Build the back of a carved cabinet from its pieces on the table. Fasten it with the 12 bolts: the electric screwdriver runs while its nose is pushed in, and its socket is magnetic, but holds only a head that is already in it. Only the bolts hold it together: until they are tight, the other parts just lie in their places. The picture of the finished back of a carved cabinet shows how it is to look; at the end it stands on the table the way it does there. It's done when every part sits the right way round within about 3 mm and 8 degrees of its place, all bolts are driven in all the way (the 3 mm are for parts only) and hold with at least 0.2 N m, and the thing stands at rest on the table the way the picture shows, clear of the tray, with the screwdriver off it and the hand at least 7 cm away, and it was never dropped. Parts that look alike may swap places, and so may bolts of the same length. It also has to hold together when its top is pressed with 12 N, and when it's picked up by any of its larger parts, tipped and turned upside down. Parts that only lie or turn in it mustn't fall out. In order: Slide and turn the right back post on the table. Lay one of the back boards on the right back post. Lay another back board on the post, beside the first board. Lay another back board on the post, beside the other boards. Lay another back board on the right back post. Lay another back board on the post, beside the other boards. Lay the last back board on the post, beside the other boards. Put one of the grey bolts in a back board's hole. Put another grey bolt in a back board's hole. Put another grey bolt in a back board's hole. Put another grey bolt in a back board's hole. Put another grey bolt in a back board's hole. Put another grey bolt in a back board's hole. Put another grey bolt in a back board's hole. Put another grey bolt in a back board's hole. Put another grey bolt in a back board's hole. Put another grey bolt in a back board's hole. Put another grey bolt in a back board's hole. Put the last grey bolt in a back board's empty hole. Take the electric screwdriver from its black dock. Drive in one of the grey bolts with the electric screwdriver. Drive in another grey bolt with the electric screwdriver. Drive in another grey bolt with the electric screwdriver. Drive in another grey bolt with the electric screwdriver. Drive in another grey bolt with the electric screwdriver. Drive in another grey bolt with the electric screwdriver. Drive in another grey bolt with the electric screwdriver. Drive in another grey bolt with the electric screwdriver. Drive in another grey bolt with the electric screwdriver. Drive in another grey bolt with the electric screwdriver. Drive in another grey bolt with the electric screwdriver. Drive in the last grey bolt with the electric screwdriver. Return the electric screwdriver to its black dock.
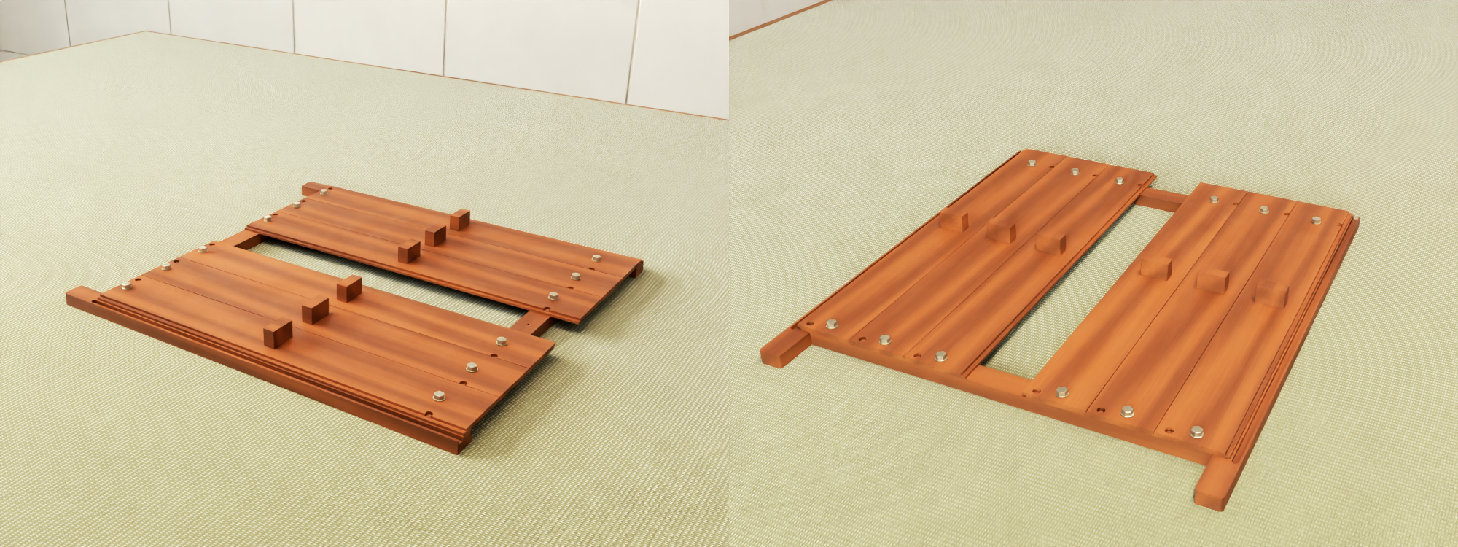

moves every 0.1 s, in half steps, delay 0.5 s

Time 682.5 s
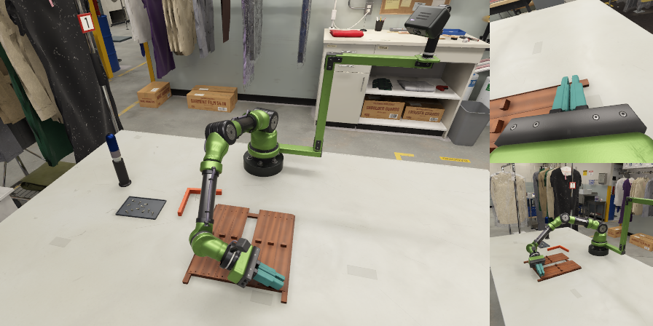C534 R518666353587540473471500404006e479599432

R500498500
hold
R501498498
R501500498
R500502500
R500502500
R501502498
R503502499
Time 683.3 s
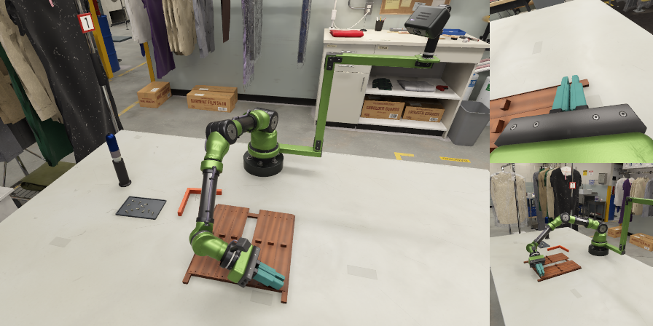C534 R518665353587541473470499404006e479598432

hold
R503504499
R501504498
hold
hold
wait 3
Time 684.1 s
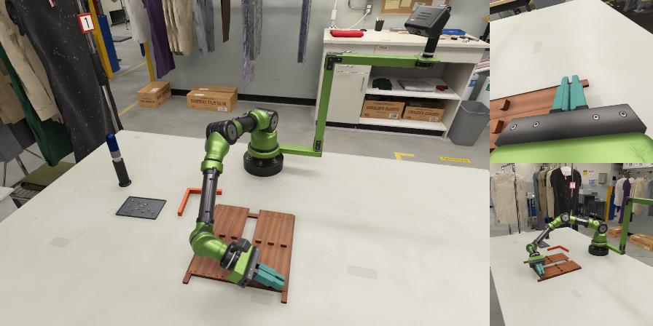C534 R518666353587541473471500404006e479598432

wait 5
R501500498
R503498499
R501498503
hold
R497502503
R499502502
hold
R503502499
hold
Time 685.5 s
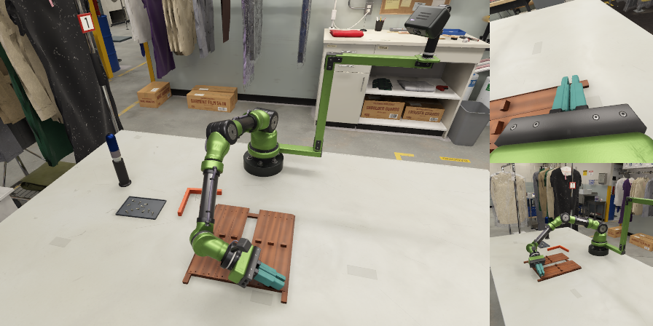C534 R518665353587541473471499404006e479598432

R503502499
R502502501
R499504502
hold
hold
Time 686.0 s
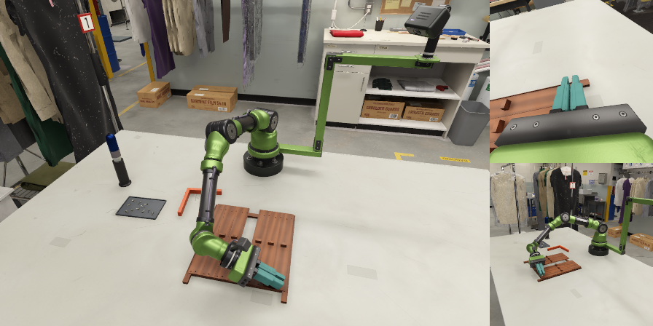C534 R518666354587541473470499404006e479598432

hold
R500500500
Re513496494
hold
hold
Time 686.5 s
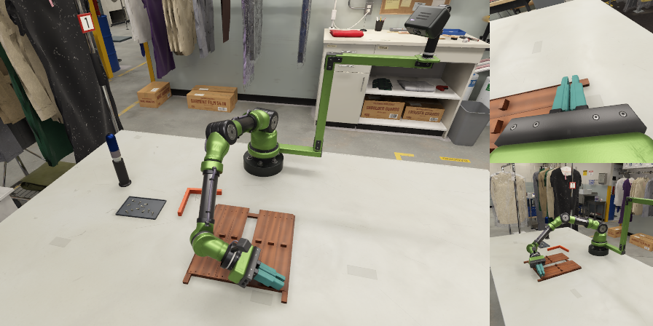C534 R518666354587541473470499404006e479598432

hold
hold
R500500500500500500518
hold
hold
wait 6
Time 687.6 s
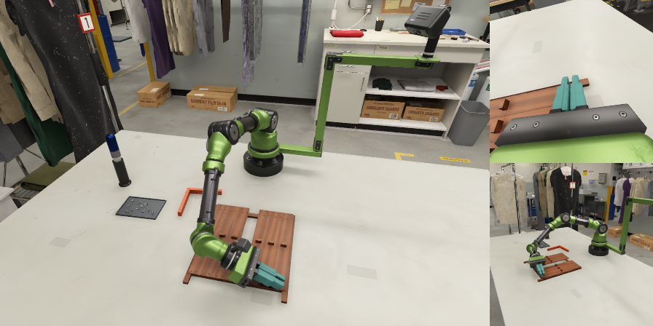C534 R518666354587541473471499404006e481598431

hold
hold
hold
hold
hold
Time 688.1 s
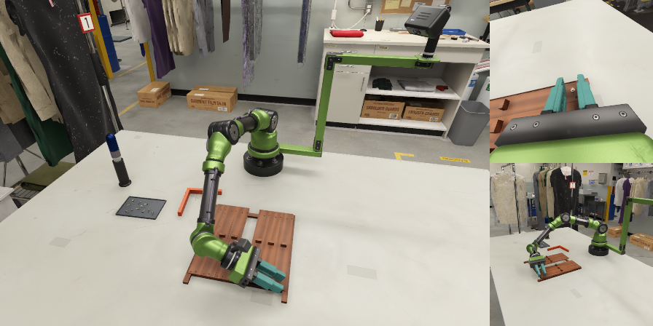C534 R518666354587541473471499404024e481598431

hold
hold
hold
hold
hold
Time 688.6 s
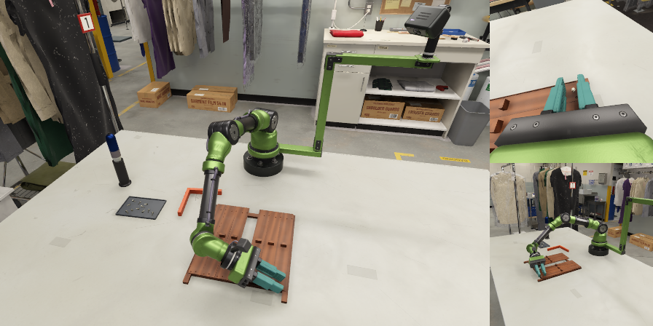C534 R518666354587541473471499404024e481598431

hold
hold
hold
hold
hold
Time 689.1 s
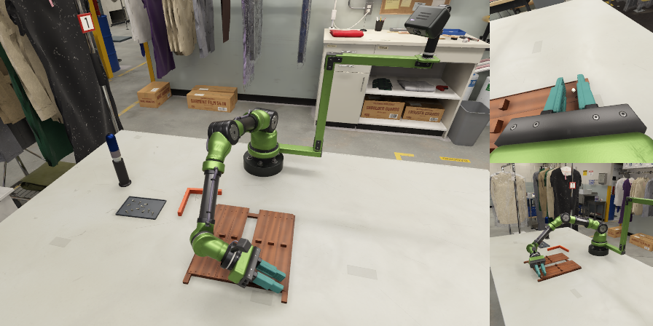C534 R518666354587541473471499404024e481598431

hold
hold
hold
hold
hold
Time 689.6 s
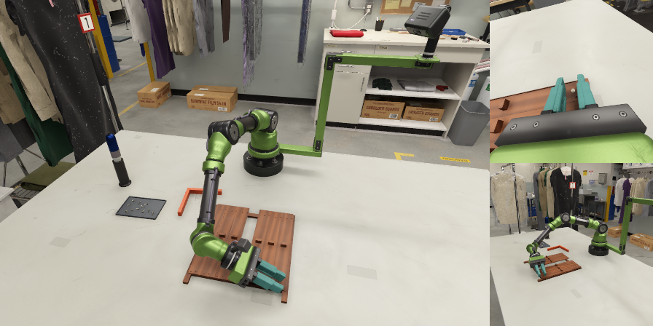C534 R518666354587541473471499404024e481598431

hold
hold
hold
hold
hold
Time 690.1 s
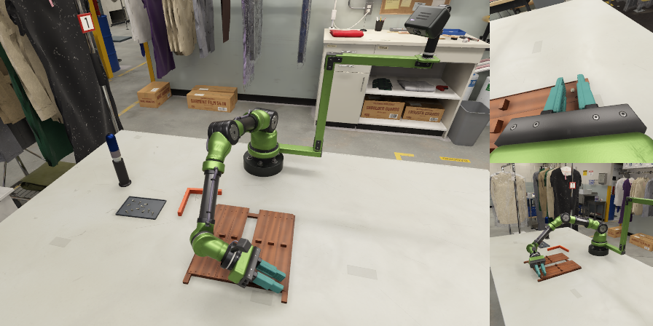C534 R518666354587541473471499404024e481598431

hold
hold
hold
hold
hold
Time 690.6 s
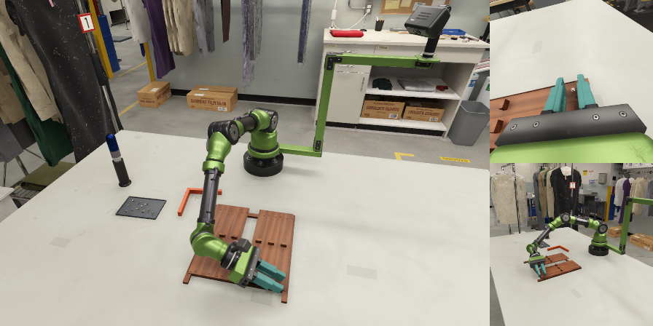C534 R518666354587541473471499404024e481598431

hold
hold
hold
hold
hold
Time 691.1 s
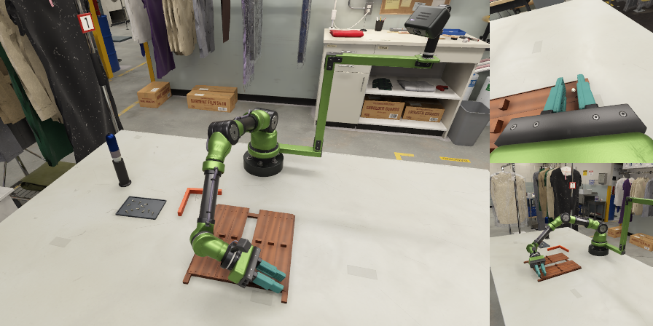C534 R518666354587541473471499404024e481598431

hold
hold
hold
hold
hold
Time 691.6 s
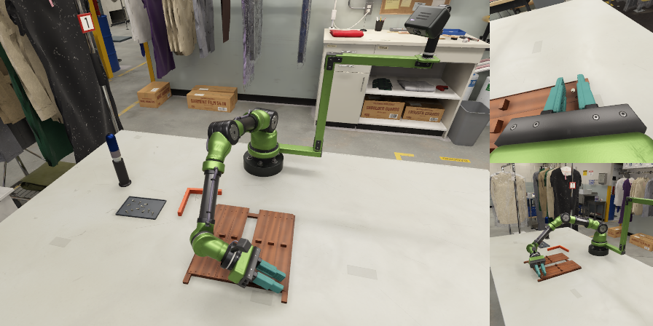C534 R518666354587541473471499404024e481598431

hold
hold
hold
hold
hold
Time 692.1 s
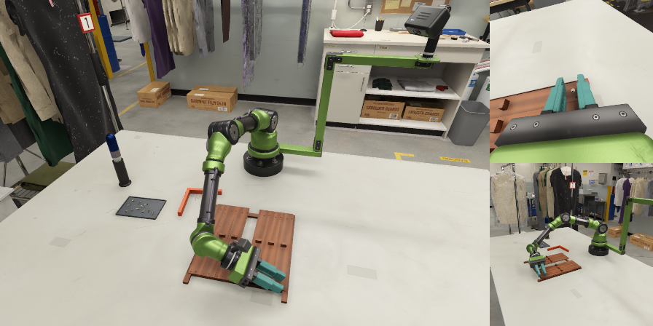C534 R518666354587541473471499404024e481598431

hold
hold
hold
hold
hold
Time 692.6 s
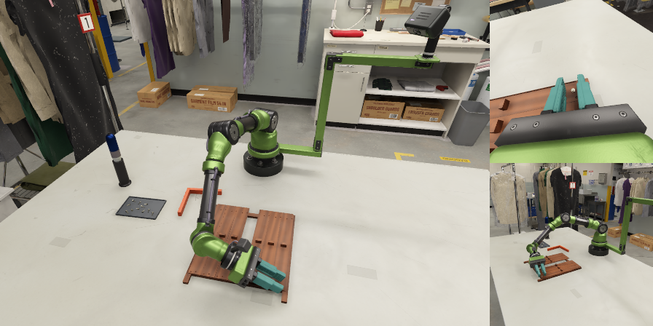C534 R518666354587541473471499404024e481598431

hold
hold
hold
hold
hold
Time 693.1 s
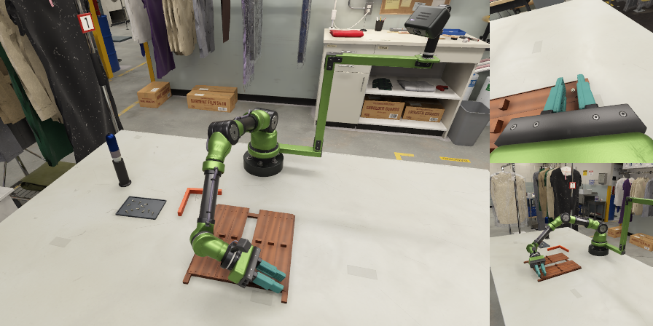C534 R518666354587541473471499404024e481598431

hold
hold
hold
hold
hold
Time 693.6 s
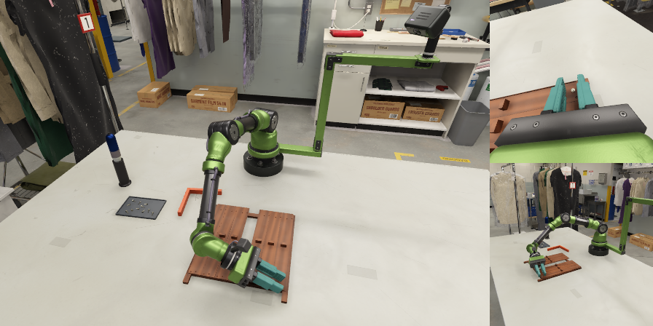C534 R518666354587541473471499404024e481598431

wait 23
R499488502
R497472503
R476460513500506500500
R449460527499514502500
R424472542499520502500
R414488553501524503500
R408500557502526501500
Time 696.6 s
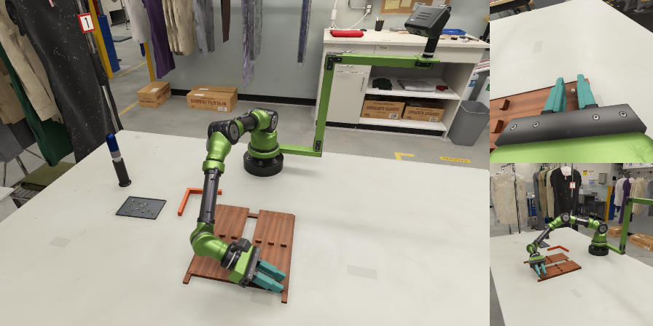C534 R518665354587541473471499404024e481597432

R408502557502528501500
R408504559501530503500
R407502561501530503500
R408502564501530503500
R410500564503532503500
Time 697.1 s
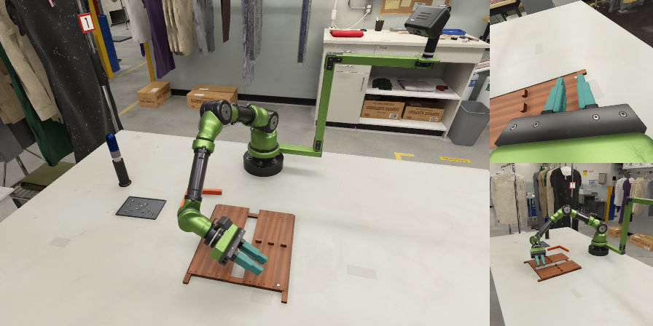C534 R504658362582542461458499409024e474584442

R410500566504532501500
R408500566502532501500
R405500567502534501500
R405498567504536501500
R405500567504536501500
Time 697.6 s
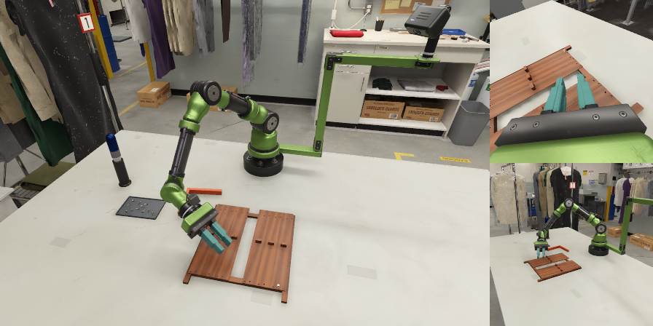C534 R479658378568544441434499425024e466575457

R406502565503536503500
R406502565502536501500e496492524
R405500567502536501500e501494509
R405500567504536501500
R408500566504534501500e499500502
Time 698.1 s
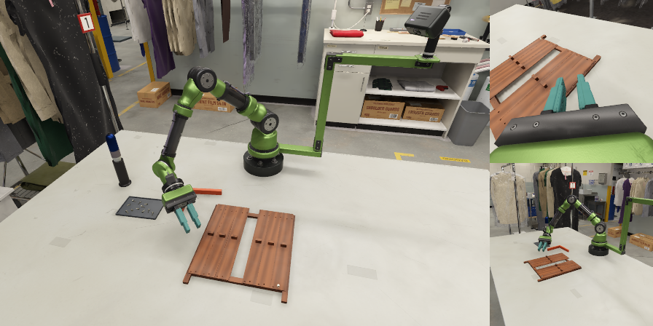C534 R454658396545546424414499449024e463569470

R420506559502530501500
R440518545502524501500e488514498
R463528527502516501500
R483532513
R494526504
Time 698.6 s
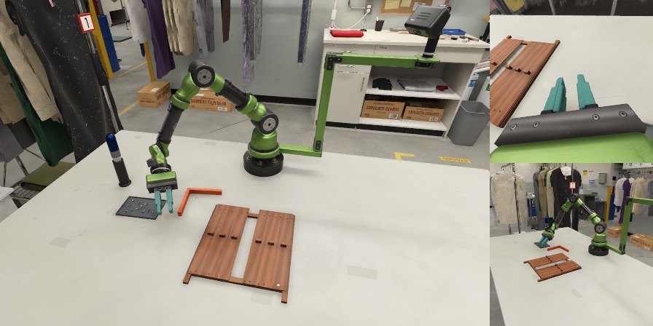C534 R429658414517549414402499480024e462567476

hold
hold
hold
R500500500
hold
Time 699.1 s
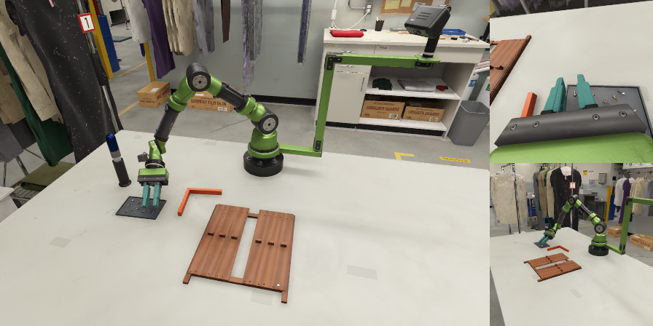C534 R415663424502550413400499498024e459570476

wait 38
R500500500500500500487
R500506500
R500514500500502500500
R502516501
R502514501
R500510500
R499508497
R501508498
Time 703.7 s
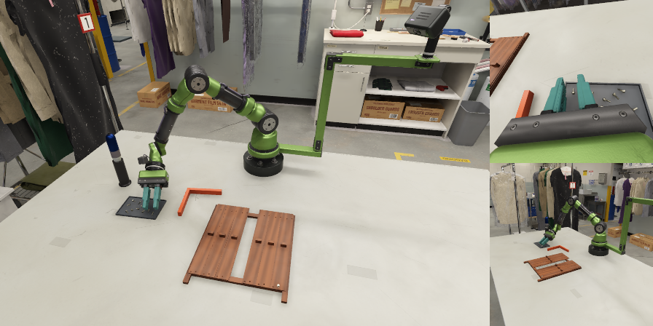C534 R415665424501550413400499498024e458572476

R500508500500500500489
R500506500
hold
hold
hold
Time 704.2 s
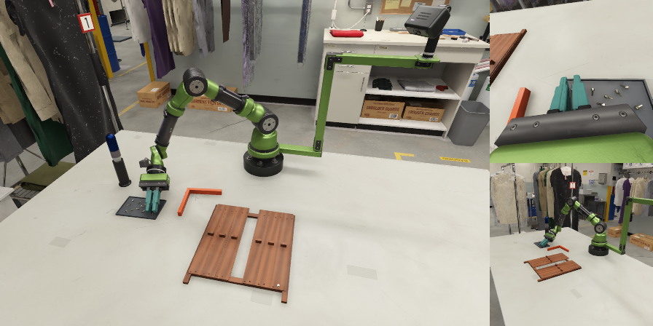C534 R415668424501550413400499499011e456574476

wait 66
R502502501
R504488499501498498500
R508468496503494499500
R524452479510478501500
R547450461518460502500
R568468445525442507500
R579488436530432510500
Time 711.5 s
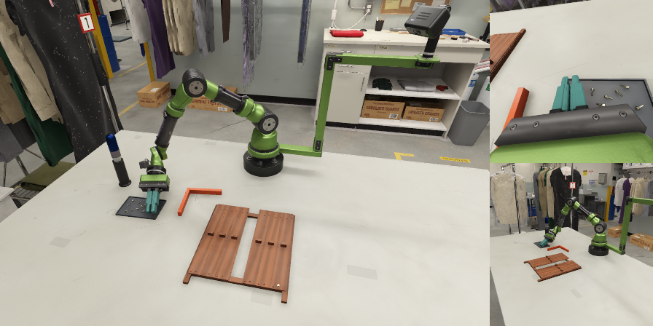C534 R415669424501550413400499499006e456574476

R584498434529428514500
R583498438528428518500
R587500439526428522500
R587500437523428525500
R587500439518428527500
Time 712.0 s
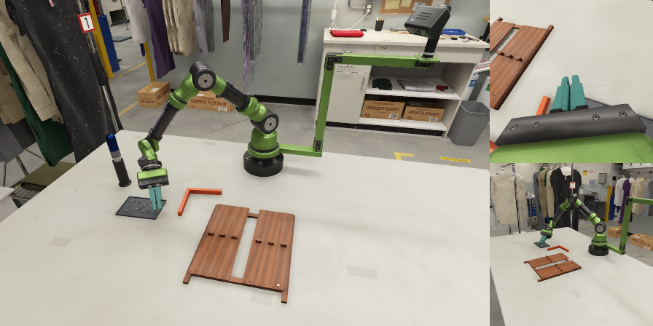C534 R426659415526562426406499465006e463568471

R584502440514428528500
R585504438510430531500
R585506438506430532500
R586506441502430532500
R584504440498432531500
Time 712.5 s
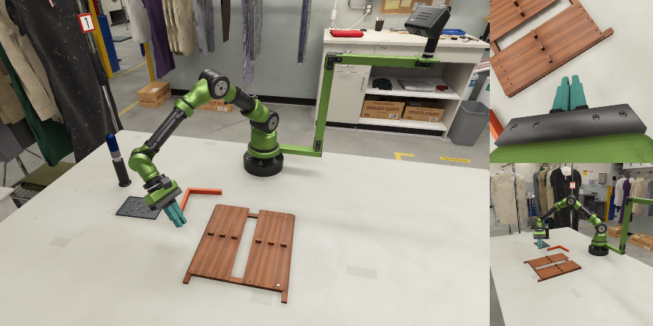C534 R449659398546583470448499415006e474569455

R586502441493432532500
R588500441490434530500
R589500444486436527500
R586500447485436525500
R574504456485444520500
